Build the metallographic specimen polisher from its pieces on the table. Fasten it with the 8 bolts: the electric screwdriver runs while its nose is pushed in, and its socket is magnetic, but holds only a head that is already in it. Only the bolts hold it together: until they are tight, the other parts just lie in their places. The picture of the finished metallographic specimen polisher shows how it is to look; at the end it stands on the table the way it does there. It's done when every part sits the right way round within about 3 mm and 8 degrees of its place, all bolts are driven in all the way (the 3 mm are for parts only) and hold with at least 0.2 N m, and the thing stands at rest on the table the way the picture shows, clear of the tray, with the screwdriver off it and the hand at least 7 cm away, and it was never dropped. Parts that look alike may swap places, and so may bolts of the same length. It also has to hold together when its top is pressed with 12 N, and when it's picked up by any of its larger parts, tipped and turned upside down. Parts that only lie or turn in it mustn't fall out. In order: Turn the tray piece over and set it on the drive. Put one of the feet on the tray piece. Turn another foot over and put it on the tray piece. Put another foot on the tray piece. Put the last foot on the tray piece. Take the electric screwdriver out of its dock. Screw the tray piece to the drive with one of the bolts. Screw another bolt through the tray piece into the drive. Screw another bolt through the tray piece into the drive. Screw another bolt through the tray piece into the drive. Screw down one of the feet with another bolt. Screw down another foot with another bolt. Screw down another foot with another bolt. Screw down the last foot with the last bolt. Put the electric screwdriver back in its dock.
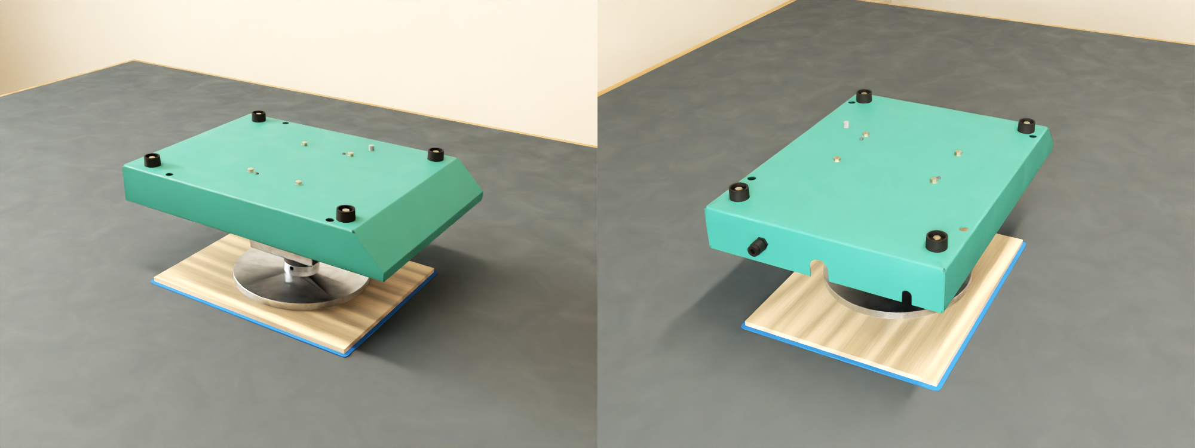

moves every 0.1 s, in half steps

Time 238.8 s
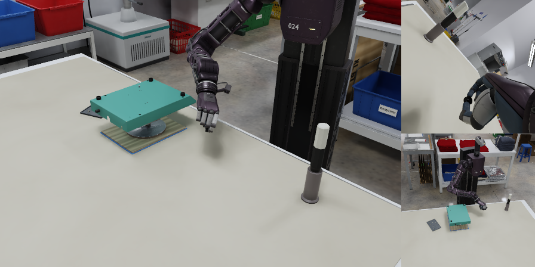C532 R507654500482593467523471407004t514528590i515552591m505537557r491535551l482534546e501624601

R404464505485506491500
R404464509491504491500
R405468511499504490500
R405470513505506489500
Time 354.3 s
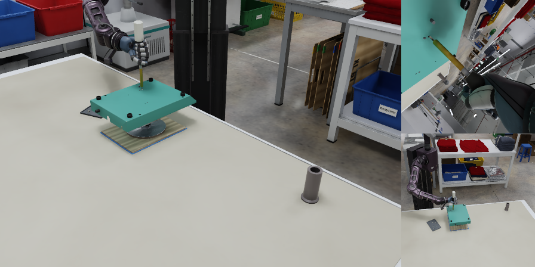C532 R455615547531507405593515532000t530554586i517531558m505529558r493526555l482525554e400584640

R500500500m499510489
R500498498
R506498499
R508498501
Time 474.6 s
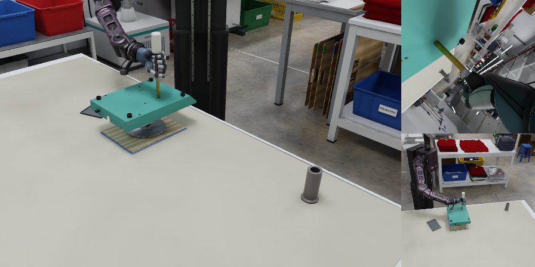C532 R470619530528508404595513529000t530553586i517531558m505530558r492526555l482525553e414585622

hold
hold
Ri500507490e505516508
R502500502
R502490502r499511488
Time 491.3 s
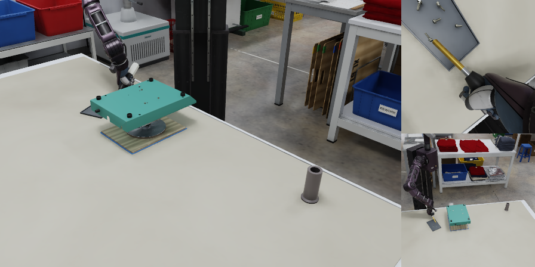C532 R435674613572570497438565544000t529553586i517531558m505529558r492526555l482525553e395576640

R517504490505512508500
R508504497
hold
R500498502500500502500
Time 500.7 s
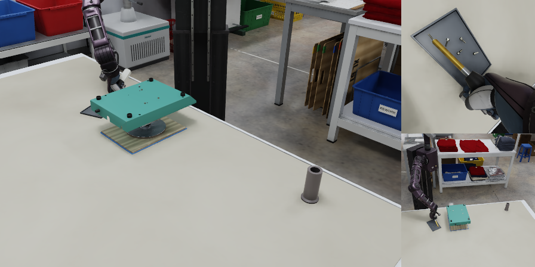C532 R428675598569572499436562545000t529553586i516531558m505529558r492526555l482525553e401578633

R491498493500496500500
hold
hold
hold
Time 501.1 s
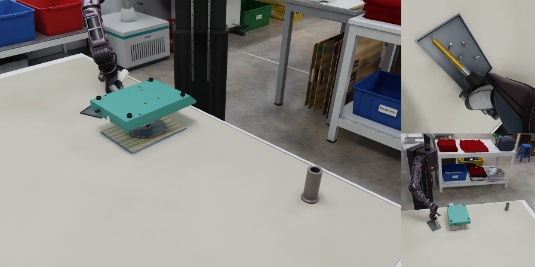C532 R426675597569572500435562544000t529553586i516531558m505529558r492526555l482525553e401578632

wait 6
Ri501507490
hold
hold
hold
R502498500
R502498498l498510486
hold
hold
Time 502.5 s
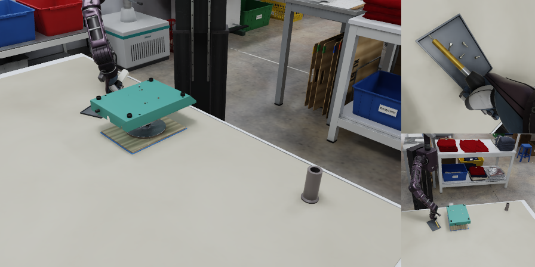C532 R426675597569572500435562544000t529553586i517531558m505530558r492526555l481525553e401578632

Rl499510485
R502496504
R503494508
R503492510
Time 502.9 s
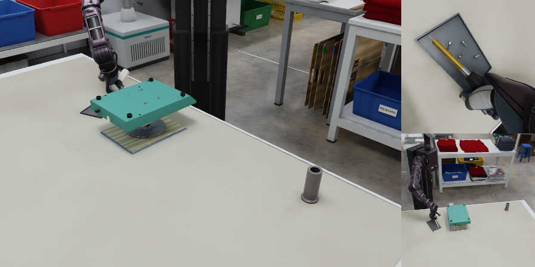C532 R427674597569572500435562544000t529553586i517531558m505530558r492526555l481525553e401578633

R503492508l500510485
Rm500509489
hold
hold
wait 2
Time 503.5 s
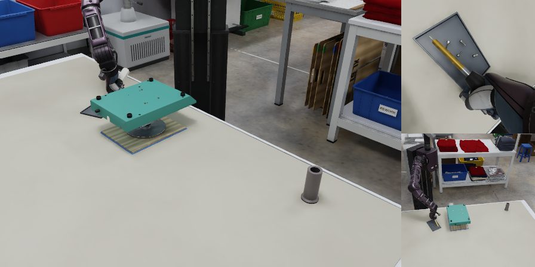C532 R427674598569572501435562544000t529553586i517531558m505529558r492526555l482525553e400577633

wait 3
Rm500510490
R502496502500500502500
hold
hold
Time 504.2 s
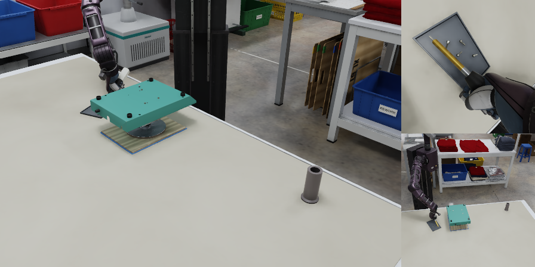C532 R427673598569572501435562544000t529553586i517531558m505529558r492526555l482525553e400577633

hold
hold
hold
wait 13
Rl499509484
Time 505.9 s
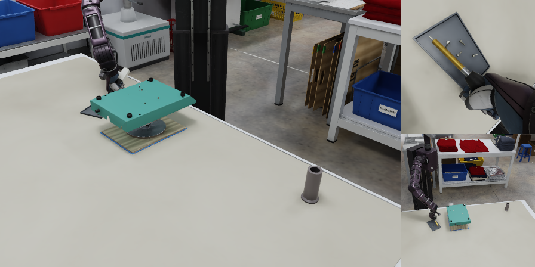C532 R427673598569572501435562544000t529553586i517531558m505529558r492526555l482525553e400577633

hold
hold
hold
hold
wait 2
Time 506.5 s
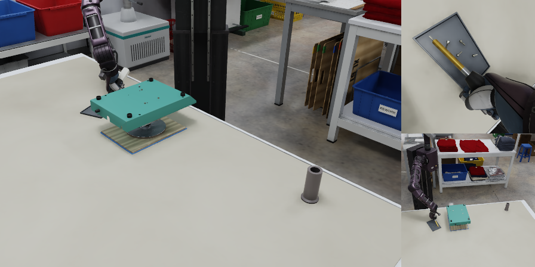C532 R427673598569572501435562544000t529553586i517531558m505529558r492526555l482525553e400577633

Rm499510490
hold
hold
Rl500510485
hold
Rm500510490
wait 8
Rm500510490
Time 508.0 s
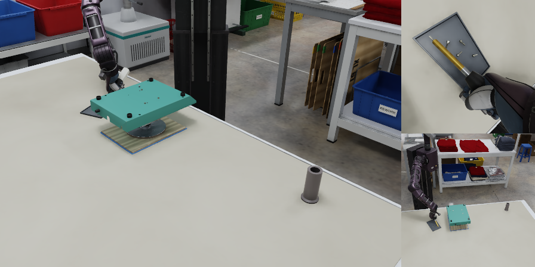C532 R427673598569572501435562544000t529553586i517531558m505529558r492526555l482525553e400577633

Ri502507489
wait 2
R500494500r498511490
R502478500i501507489
R504460496500504498500
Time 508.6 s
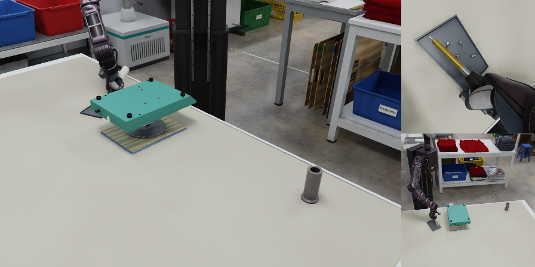C532 R427671598569572500435562544000t530553586i517531558m505529558r492526555l482525553e400576633

R509442487499514494500
R514430477501522490500r499511489
R519424466501530484500
R524422456502538480500i500507490l499510485
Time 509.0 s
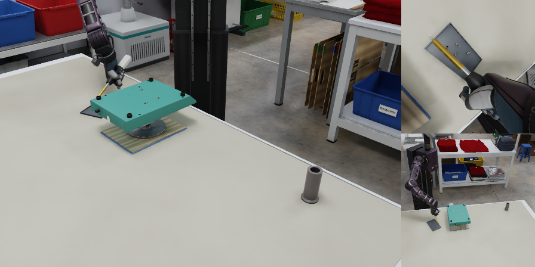C532 R429658593574567490447566553000t530553586i517531558m505529558r492526555l482525553e396570636

R526424449502542478500
R527424445504544474500
R527424445503544472500
R527428445505544469500
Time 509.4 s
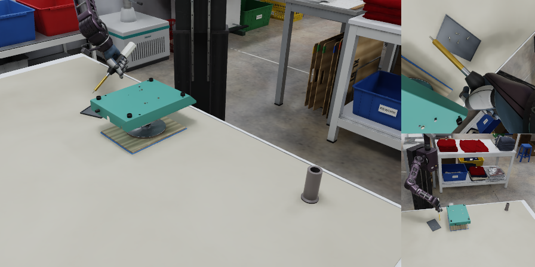C532 R435640579578551463485572568000t529553586i516531558m505529558r492526555l482525553e394567637

R525430444505546467500
R523432440507546465500e501492494
R521434440507546463500
R523436440509544461500
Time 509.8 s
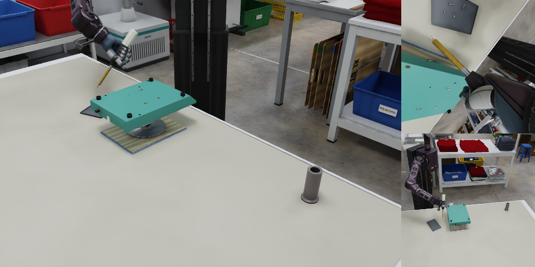C532 R440625565572534440527566570000t529553586i516531558m505529558r492526555l482525553e394565636

R521440440509544461500
R521442440510542459500
R519446442510540457500
R517452444510538457500
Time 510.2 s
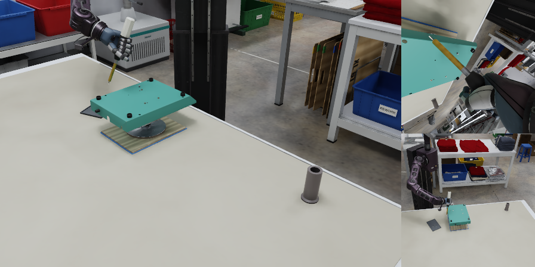C532 R443614552561520423561549562000t529553586i516531558m505529558r492526555l482525553e396568634

R515460444510538455500
R515472448510534455500
R512496459509526463500
R509516469505520471500
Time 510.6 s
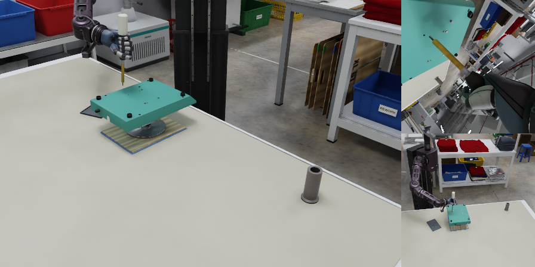C532 R445609540544509411587518545000t529553586i516531558m505529558r492526555l482525553e400574631

R507526485503512484500i501507490
R504526498r499511488
R502514504
hold
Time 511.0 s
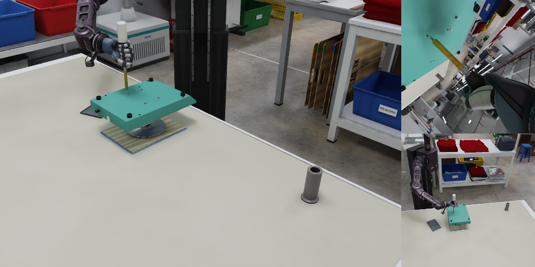C532 R445613538542507409590514542000t529553586i517531558m505529558r493526555l482525553e404579629

hold
hold
hold
hold
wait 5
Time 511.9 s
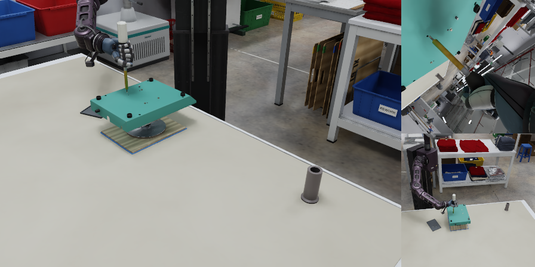C532 R445613538542507409590514542000t529553586i517531558m505529558r493526555l482525553e404579629

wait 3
R504498502
R506500499
R506502499r498511489
R506502499
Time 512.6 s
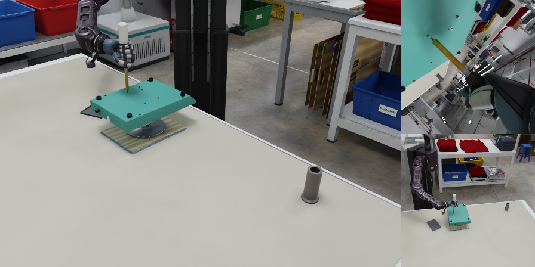C532 R446614538542507409590514542000t529553586i517531558m505529558r492526555l482525553e404579629

R506504499
hold
R504502502r499511489
hold
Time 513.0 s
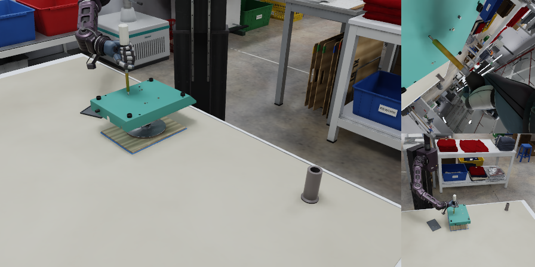C532 R446615537542507409590514542000t529553586i517531558m505529558r492526555l482525553e405580628

R502500502
R502500504l500510486
hold
R500498502i502507490
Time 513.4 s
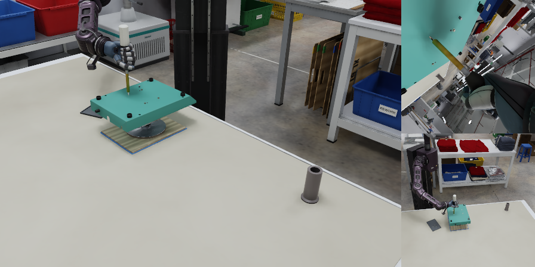C532 R446616538542507409590514542000t529553586i517531558m505529558r492526555l482525553e405580628

R500498498
R504498500
R506498503
R503498506i501507490
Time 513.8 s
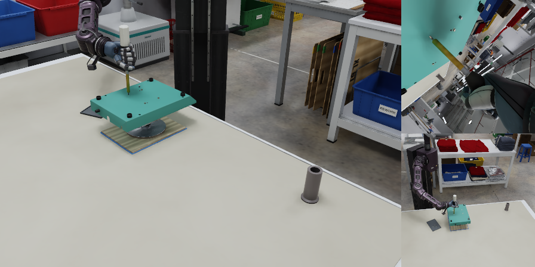C532 R446616537542507409590514542000t530553586i517531558m505529558r492526555l482525553e406580628

R501498506
R500498504
R502498502l499510486
Ri500507490
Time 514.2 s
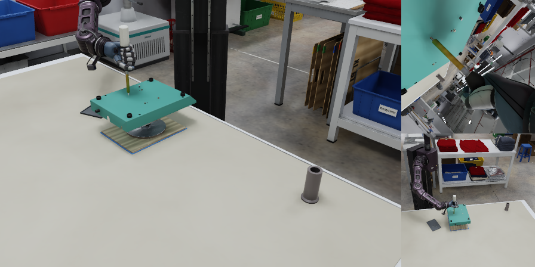C532 R446616538542507409590514542000t530553586i517531558m505530558r492526555l482525553e405580628

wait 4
R502500502
R502502502
R502506502
R502506502
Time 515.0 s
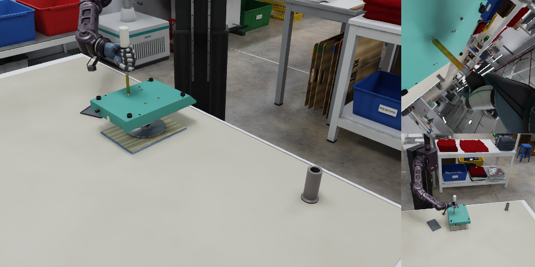C532 R446617537542507409590514542000t529553586i516531558m505530558r492526555l482525553e406581628

R502506504
R502508504
R502508502
Ri501507490
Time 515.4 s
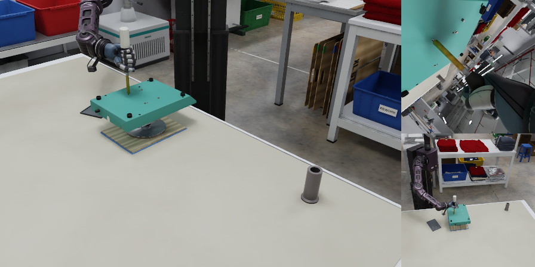C532 R446618537542507409590514542000t529553586i516531558m505530558r492526555l482525553e406581627

hold
hold
R500506504
hold
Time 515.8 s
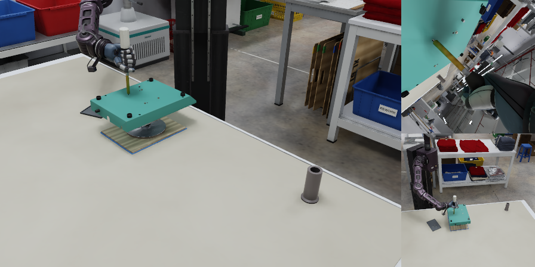C532 R446618537541508409590514542000t529553586i517531558m505530558r492526555l482525553e407581627

Rl499509485
R502506502
hold
R502506504
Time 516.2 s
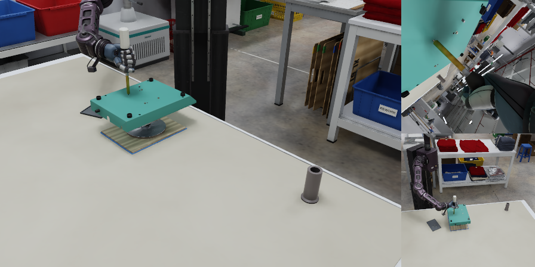C532 R446618537541508409590514542000t529553586i517531558m505530558r492526555l482525553e407581627

R502506504500500500500
hold
hold
R502506504
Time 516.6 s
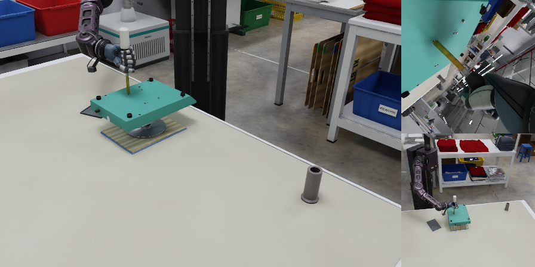C532 R446618537541508409590514542000t529553586i517531558m505530558r492526555l482525553e407581627

hold
Rl499510485
R502508504
Ri502507490r499511489
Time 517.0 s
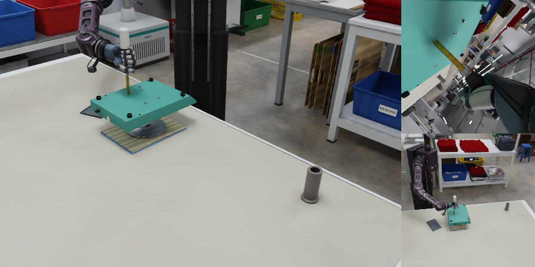C532 R446618537541508409590514542000t529553586i517531558m505530558r492526555l482525553e407581627

R502506502
hold
R502506504m501510490
Ri501507490l500510485
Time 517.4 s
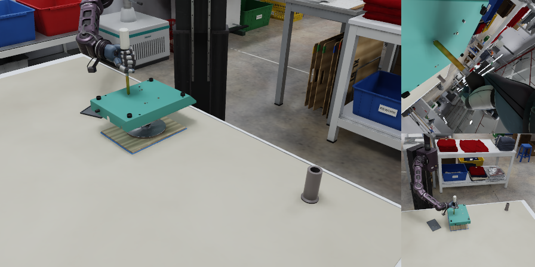C532 R446618537541508409590514542000t530553586i517531558m505530558r492526555l482525553e407581627

hold
hold
R502508504
Rm499510490
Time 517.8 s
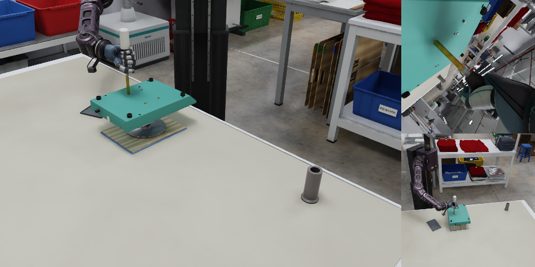C532 R446618537541508409590514542000t530553586i517531558m505530558r492526555l482525553e407582627

R502506504
Ri500507490
hold
R502508504
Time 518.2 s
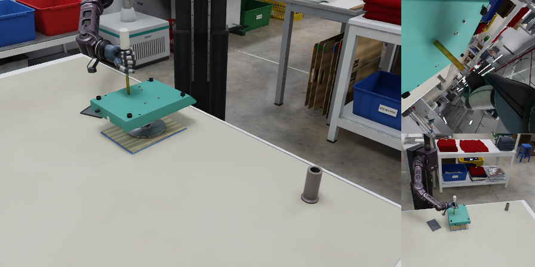C532 R446619537541508409590514542000t529553586i516531558m505530558r492526555l482525553e407582627

hold
R502506504
hold
hold
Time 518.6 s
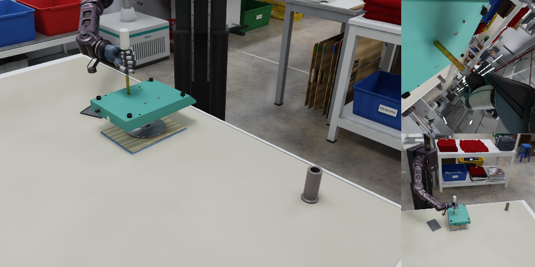C532 R446619537541508409590514542000t529553586i516531558m505530558r492526555l482525553e407582627

hold
hold
hold
Ri501507490l499510485
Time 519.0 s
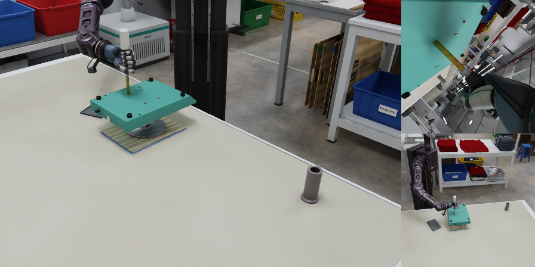C532 R446619537541508409590514542000t529553586i516531558m505530558r492526555l482525553e407582627

hold
R502506504
R502508502
hold
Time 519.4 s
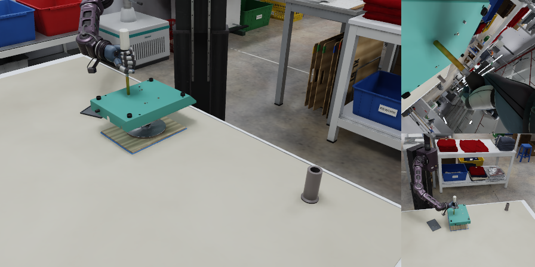C532 R446619537542508409589514542000t529553586i517531558m504530558r492526555l482525553e407582627

hold
Ri501507489
R502508504
Rr499510488
hold
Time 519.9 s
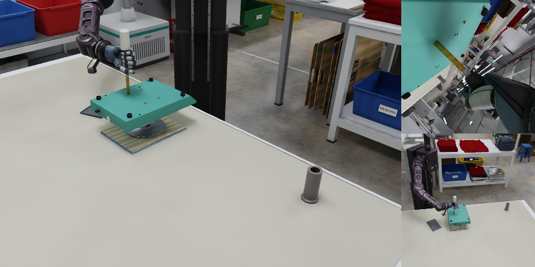C532 R446619537542508409589514542000t529553586i517531558m504530558r492526555l482525553e407582627

hold
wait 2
Re505518506
R502504502
R502496504m500509489
